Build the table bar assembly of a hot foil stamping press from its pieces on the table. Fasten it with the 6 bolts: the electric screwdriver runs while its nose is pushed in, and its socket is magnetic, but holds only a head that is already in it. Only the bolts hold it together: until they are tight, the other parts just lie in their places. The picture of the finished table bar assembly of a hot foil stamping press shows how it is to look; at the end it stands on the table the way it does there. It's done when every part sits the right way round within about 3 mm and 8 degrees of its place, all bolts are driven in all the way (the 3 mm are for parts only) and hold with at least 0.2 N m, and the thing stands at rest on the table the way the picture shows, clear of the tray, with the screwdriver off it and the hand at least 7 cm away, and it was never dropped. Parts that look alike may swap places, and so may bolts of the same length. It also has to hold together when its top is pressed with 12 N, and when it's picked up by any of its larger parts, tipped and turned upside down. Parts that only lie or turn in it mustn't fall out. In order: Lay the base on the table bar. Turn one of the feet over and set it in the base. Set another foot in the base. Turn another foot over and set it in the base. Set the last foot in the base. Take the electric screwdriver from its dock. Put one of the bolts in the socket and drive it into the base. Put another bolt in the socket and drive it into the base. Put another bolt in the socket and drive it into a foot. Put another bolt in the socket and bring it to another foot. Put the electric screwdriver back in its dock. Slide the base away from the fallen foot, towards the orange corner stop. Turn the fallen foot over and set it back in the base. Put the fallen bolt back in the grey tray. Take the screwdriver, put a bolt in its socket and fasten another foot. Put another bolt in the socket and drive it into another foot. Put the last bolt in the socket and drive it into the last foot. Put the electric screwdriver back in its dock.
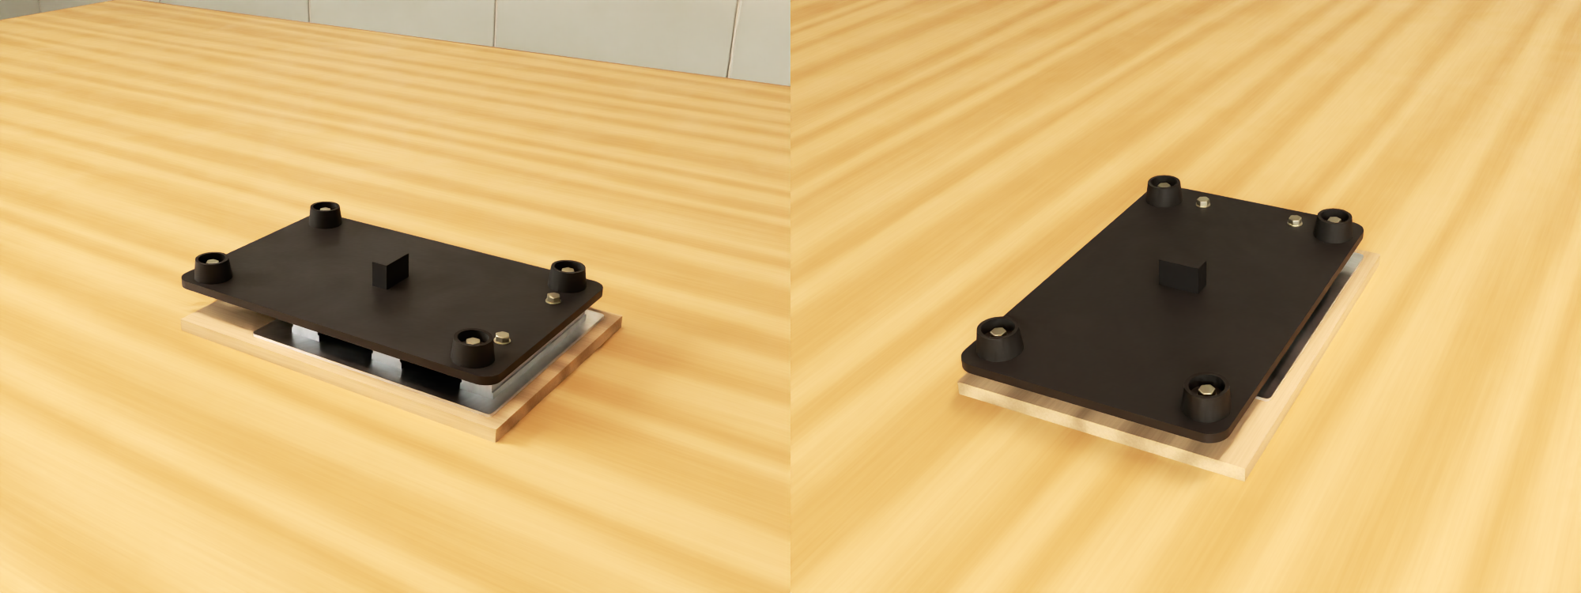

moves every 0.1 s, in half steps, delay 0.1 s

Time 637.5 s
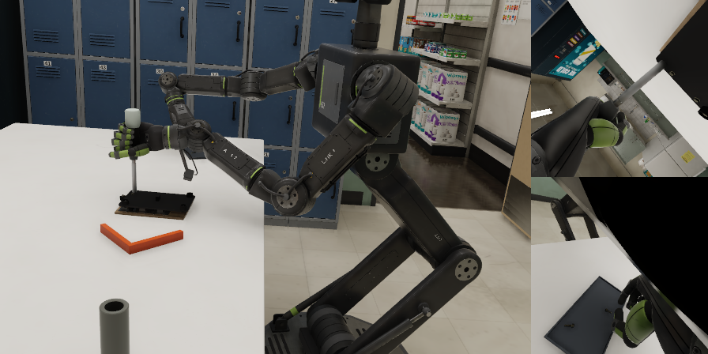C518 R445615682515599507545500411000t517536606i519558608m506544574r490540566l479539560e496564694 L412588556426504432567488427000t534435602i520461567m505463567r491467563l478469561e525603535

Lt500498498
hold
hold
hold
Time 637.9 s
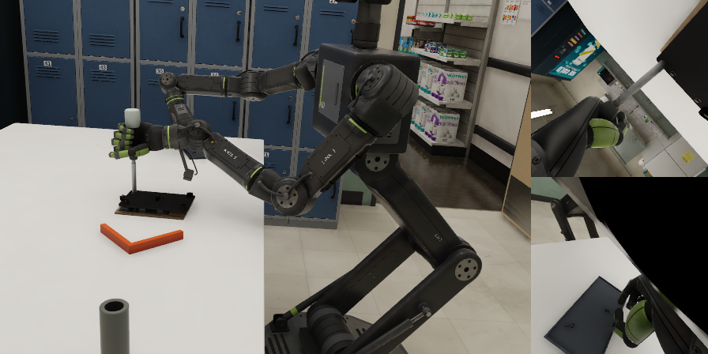C518 R445615682515599507545500411000t517536606i519558608m506544574r490540566l479539560e496564694 L411588556426504432567488427000t535434601i520461567m505463567r491467563l478469561e525603536

Lt499498499i501493490
hold
hold
hold
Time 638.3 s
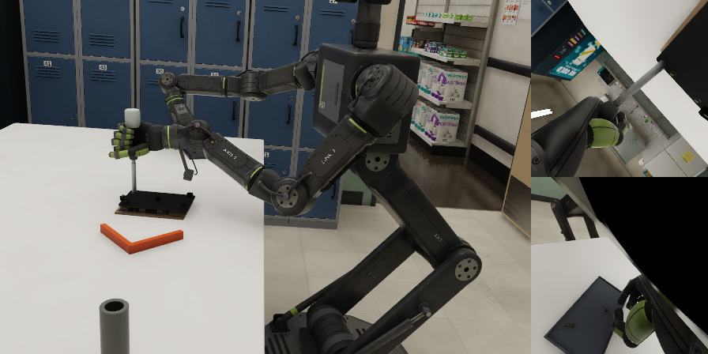C518 R445615682515599507545500411000t517536606i519558608m506544574r490540566l479539560e496564694 L411588556426504432567488427000t535435601i520461567m505463567r491467563l478469561e525603536

hold
hold
Lt499498499
hold
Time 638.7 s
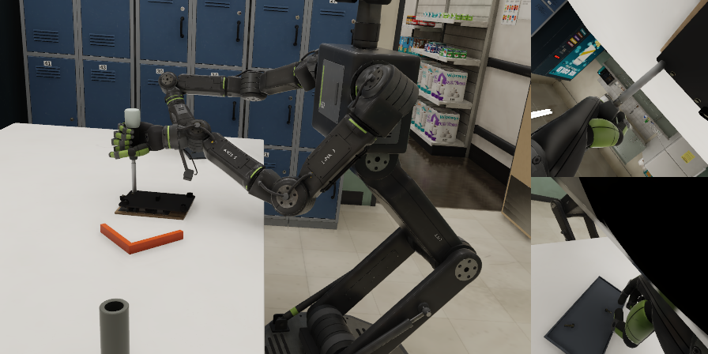C518 R445615682515599507545500411000t517536606i519558608m506544574r490540566l479539560e496564694 L411588556426504432567488427000t535435601i520461567m505463567r491467563l478469561e525603536

hold
hold
hold
Ll500491489
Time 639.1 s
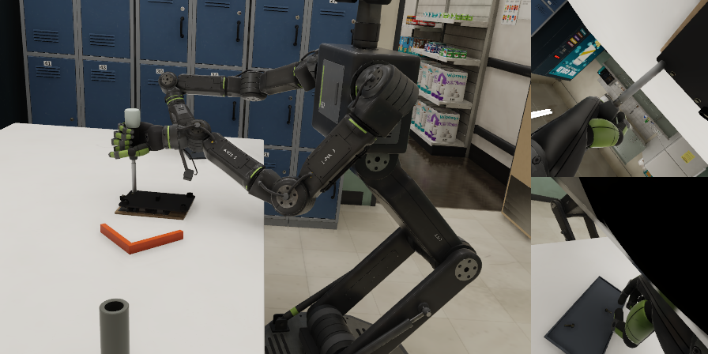C518 R445615682515599507545500411000t517536606i519558608m506544574r490540566l479539560e496564694 L411588556426504432567488427000t535435602i520461567m505463567r491467563l478469561e525603536

Lm501494491
Lt499498499r498489490
L504510497
Li500493489
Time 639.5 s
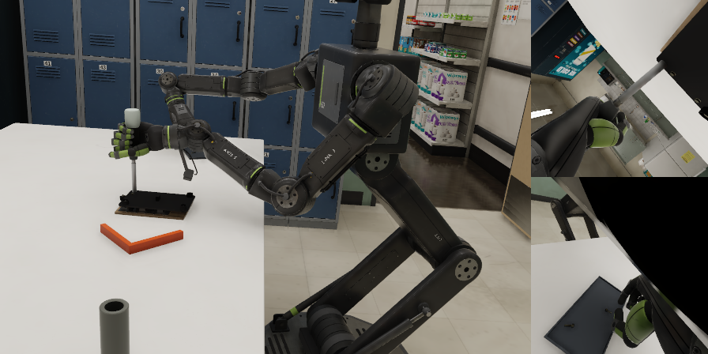C518 R445615682515599507545500411000t517536606i519558608m506544574r490540566l479539560e496564694 L411588556426504432567488427000t535435602i520461567m506463567r490467563l478469561e525603536

L504508497
hold
Lr499489490
Li501493489
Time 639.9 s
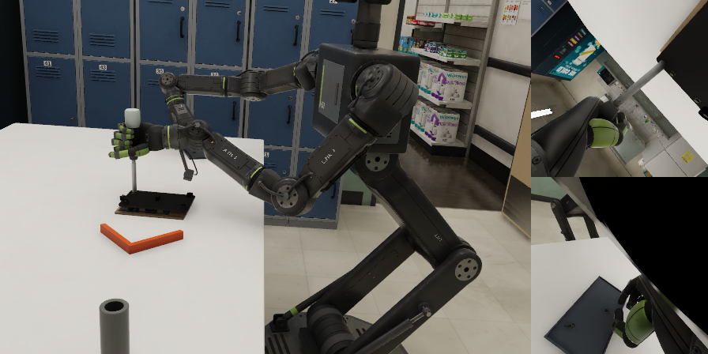C518 R445615682516599507545500411000t517536606i519558608m506544574r490540566l479539560e496564694 L412588556426504432567488427000t534435602i520461567m506463567r490467563l478469561e525603536

hold
Lm500494491r500489490
Ll500491488
L502510498
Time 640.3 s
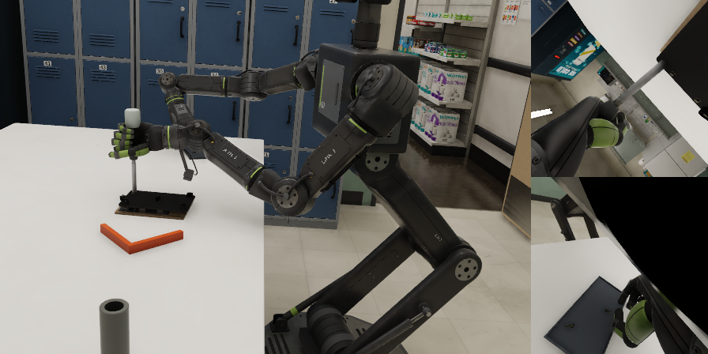C518 R445615682515599507545500411000t517536606i519558608m506544574r490540566l479539560e496564694 L412588556426504432567488427000t534435602i520461567m506463567r491467563l478469561e525603536

Li502493489
L504508497
hold
hold
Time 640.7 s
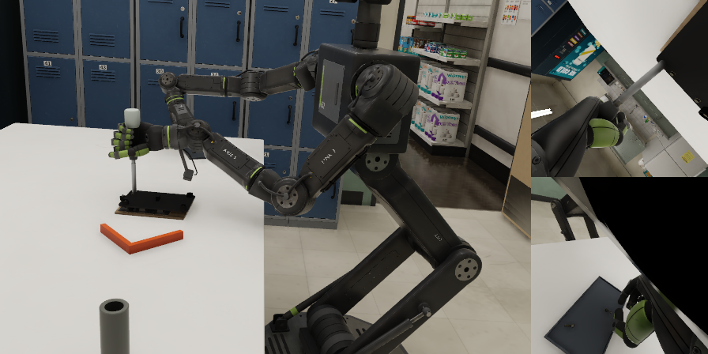C518 R445615682515599507545500411000t517536606i519558608m506544574r490540566l479539560e496564694 L411588556426504432567488427000t535435602i520461567m505463567r491467563l478469561e525603536

hold
hold
hold
hold
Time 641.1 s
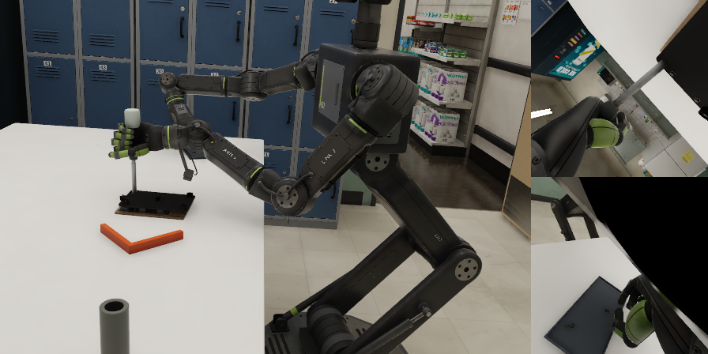C518 R445615682515599507545500411000t517536606i519558608m506544574r490540566l479539560e496564694 L411588556426504432567488427000t535435602i520461567m505463567r491467563l478469561e525603536

Le513508520
L504506499
L504502499500500500500i501493489e499500496
L502500498500500498500
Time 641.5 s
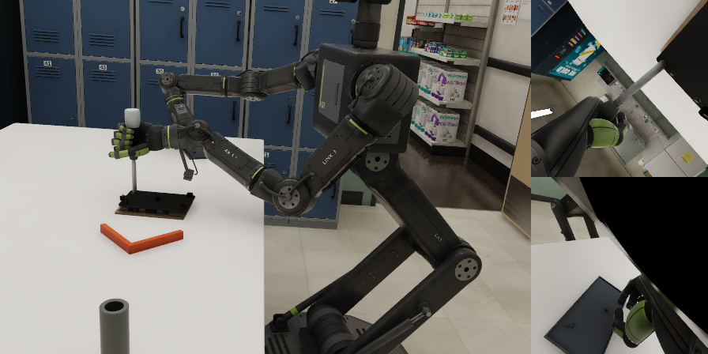C518 R445615682515599507545500411000t517536606i519558608m506544574r490540566l479539560e496564694 L412588556426504433567488426000t535435602i520461567m505463567r491467563l478469561e526604538

L501500496r499489491e492494485
L504500499500500500500
L504502497
hold
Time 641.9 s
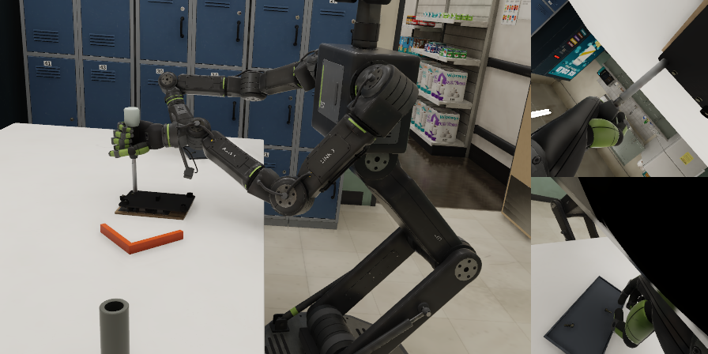C518 R445615682516599507545500411000t517536606i519558608m506544574r490540566l479539560e496564694 L411587556426505433566488426000t535435602i520461567m505463567r491467563l478469561e525603535

Lt499497498
hold
hold
hold
hold
hold
Ll500492488
Lr498489490
hold
hold
hold
Li500493490
Lr499489490
hold
hold
hold
Li501493489
hold
Lr500489490
hold
hold
Li502493489l500491488
hold
hold
hold
hold
hold
Lr499489490
hold
hold
Li501493490
hold
Lm500494490l501491488
hold
hold
Lr498489490
hold
hold
hold
hold
Li500493490m500494491l500492488
Lr499489490
Lt500498499
hold
hold
Li501493489
Lr500489490
hold
Lm501494491
hold
Li502493490
hold
Lt499497498
hold
hold
Lr499489491
hold
Lm500494491
Li501493489
hold
hold
Li500493490r498489490
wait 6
Li501493489r499489490
hold
hold
hold
hold
Lt499498498i502493489
Lm500493491r500489491
hold
hold
hold
Lt499498499l501491488
hold
Li501493490r499489490
hold
hold
Lt499498500
hold
hold
Ll500492488
Lt498497498
Li500493490r498489490
hold
hold
hold
Lt500497497
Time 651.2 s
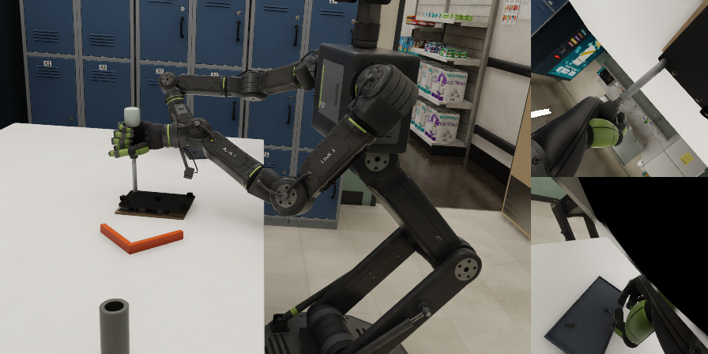C518 R445615682516599507545500411000t517536606i519558608m506544574r490540566l479539560e496564694 L411587556426505433566488426000t534434602i520461567m505463567r490467563l478469561e525603535

hold
Li501493489
Lr499489490
hold
Li502493489
Lt499498499
hold
Lm500494491r500489490
hold
L504502497500496500500e498498498
L505500495500494500500
L505498495498492500500e493494497
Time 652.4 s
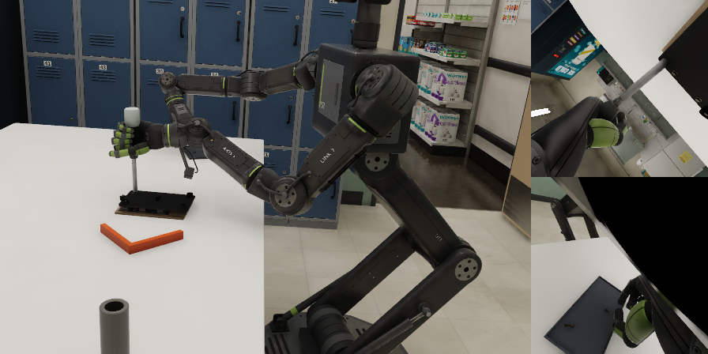C518 R445615682516599507545500411000t517536606i519558608m506544574r490540566l479539560e496564694 L412587556428505431568488428000t535435602i520461567m505463567r491467563l478469561e524602535

L506498497498492500500
L504498497500494500500e491492495
L504496497500496500500i501493490r499489491
L504492497e490492489
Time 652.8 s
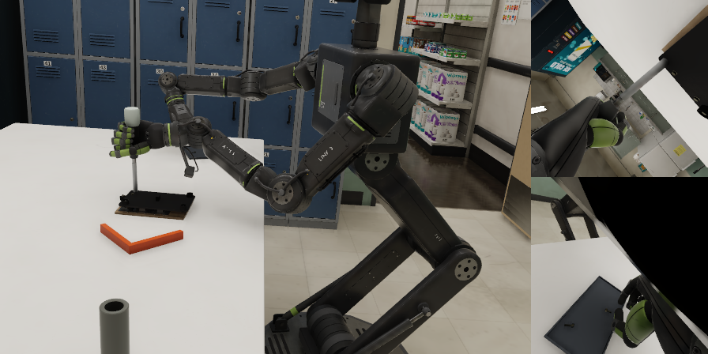C518 R445615682516599507545500411000t517536606i519558608m506544574r490540566l479539560e496564694 L412587556431505428571488431000t535435602i520461567m505463567r491467563l479469561e523601534

L504488497e488490486
L502482498e486488486
L502482500e486486490
L502484500i500493489r498489490e486486490
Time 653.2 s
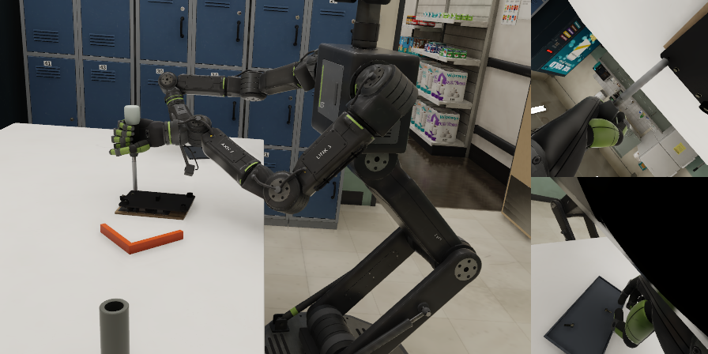C518 R445615682516598508545500411000t517536606i519558608m506544574r490540566l479539560e496564694 L412585555431504428571488431000t535435602i520461567m505463567r491467563l479469561e521600531

L501488496
Le491492495
L502492498
hold
